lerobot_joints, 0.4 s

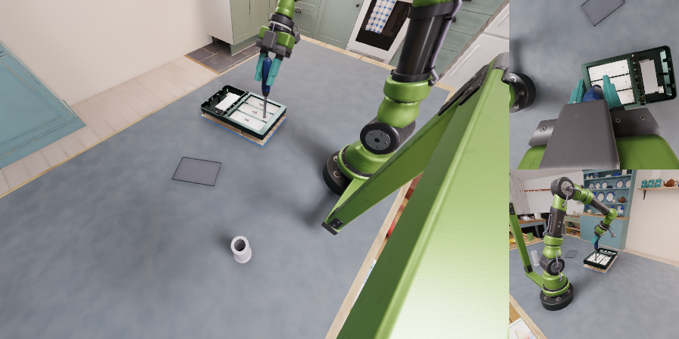R joints 8 12 -6 103 3 91 -147, 366 23 215, -4 49 -87, 99 11 1, 33. Camera 27 448 533, 36 -41 -84, -75 -67 0
{"j1.pos": 7.8, "j2.pos": 12.3, "j3.pos": -5.6, "j4.pos": 103.3, "j5.pos": 3.0, "j6.pos": 91.4, "j7.pos": -147.1, "grip.pos": 35}

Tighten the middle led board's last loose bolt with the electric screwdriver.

{"j1.pos": 7.8, "j2.pos": 12.2, "j3.pos": -5.6, "j4.pos": 103.2, "j5.pos": 3.0, "j6.pos": 91.5, "j7.pos": -147.1, "grip.pos": 0}
